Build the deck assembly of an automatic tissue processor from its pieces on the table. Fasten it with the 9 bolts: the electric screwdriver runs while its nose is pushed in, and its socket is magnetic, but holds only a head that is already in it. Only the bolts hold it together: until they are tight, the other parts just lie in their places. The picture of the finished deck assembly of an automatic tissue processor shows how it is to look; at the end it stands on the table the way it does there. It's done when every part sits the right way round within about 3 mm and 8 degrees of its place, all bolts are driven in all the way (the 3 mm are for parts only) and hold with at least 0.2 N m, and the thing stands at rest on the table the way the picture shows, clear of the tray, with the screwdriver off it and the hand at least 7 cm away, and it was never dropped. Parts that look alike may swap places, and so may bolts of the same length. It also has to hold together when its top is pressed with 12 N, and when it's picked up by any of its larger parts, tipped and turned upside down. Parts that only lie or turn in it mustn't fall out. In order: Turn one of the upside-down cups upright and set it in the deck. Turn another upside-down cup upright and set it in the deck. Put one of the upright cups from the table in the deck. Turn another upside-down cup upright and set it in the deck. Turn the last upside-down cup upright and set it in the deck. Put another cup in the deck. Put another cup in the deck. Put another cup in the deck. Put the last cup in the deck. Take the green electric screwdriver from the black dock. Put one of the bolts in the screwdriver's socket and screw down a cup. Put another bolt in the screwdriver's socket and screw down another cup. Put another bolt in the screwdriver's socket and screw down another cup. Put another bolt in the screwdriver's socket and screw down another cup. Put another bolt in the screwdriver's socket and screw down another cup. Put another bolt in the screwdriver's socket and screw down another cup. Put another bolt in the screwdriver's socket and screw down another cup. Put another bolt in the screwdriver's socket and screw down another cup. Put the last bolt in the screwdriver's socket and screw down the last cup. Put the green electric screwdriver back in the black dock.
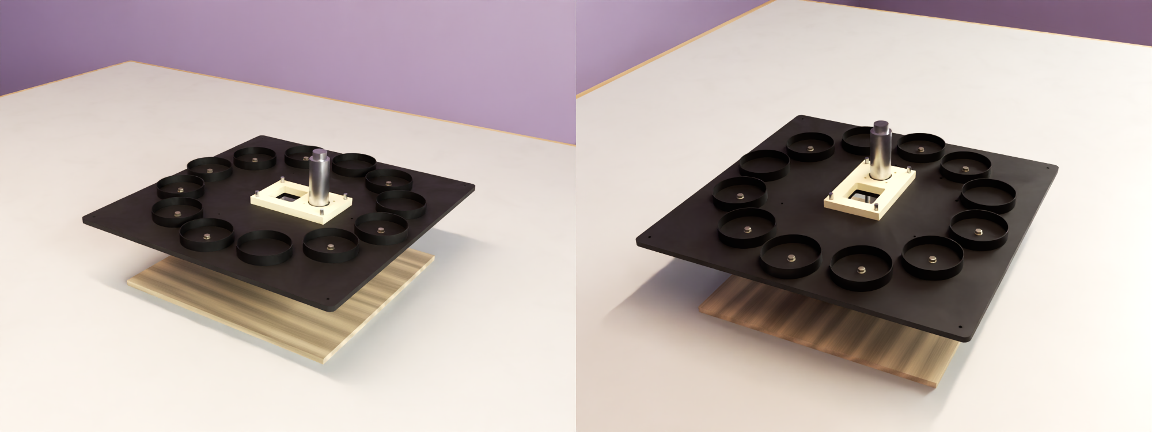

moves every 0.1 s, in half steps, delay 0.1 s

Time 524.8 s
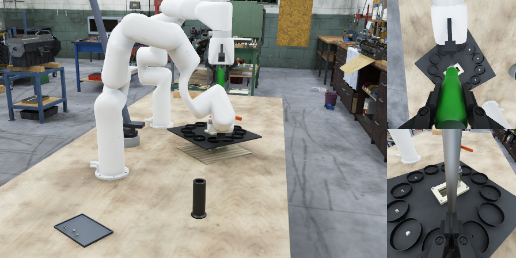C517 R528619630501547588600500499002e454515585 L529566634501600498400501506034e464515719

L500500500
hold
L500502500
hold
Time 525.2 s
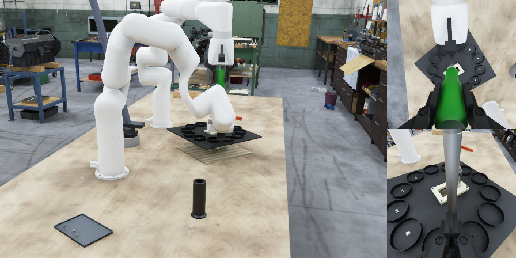C517 R528619630501547588600500499002e454515585 L529567634501600498400501506034e464515719

hold
L500500500
hold
L500502500
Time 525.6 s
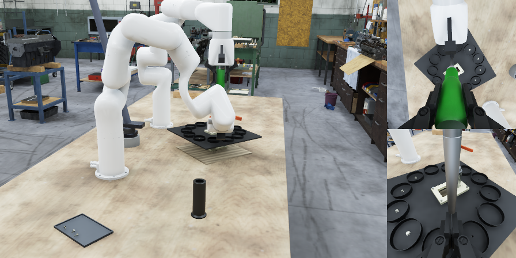C517 R528619630501547588600500499002e454515585 L529567634501600498400501506034e464515719

hold
hold
hold
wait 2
Le530494524
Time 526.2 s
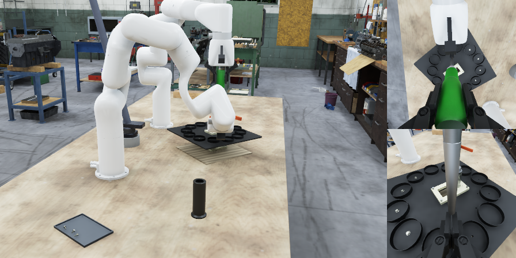C517 R528619630501547588600500499002e454515585 L529568634501600498400501506034e464515719

hold
R502498499
hold
hold
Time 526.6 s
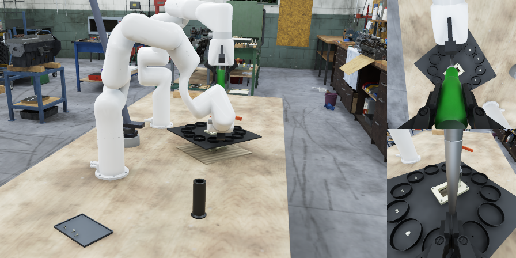C517 R529619630501547588600500499002e454515585 L528567634501600498400501506034e467514722

R498500501
hold
hold
hold
